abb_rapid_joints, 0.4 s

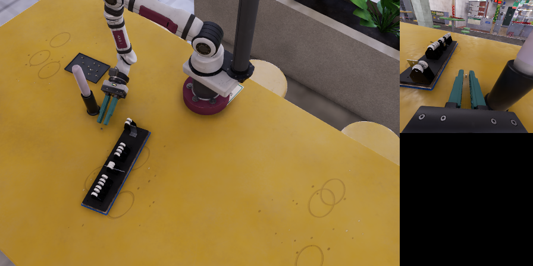R joints 70 65 118 66 85 -29, 320 -201 791, 89 33 -31, 35 -94 1, 13. Camera 673 495 1875, -41 -32 -85, -62 79 0
MoveAbsJ [70.0,65.2,118.4,66.4,84.7,-28.9], vmax, fine, tool0;
g_MoveTo 13.1;

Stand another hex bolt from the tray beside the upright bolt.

MoveAbsJ [71.0,56.0,118.4,53.7,80.6,-28.9], vmax, fine, tool0;
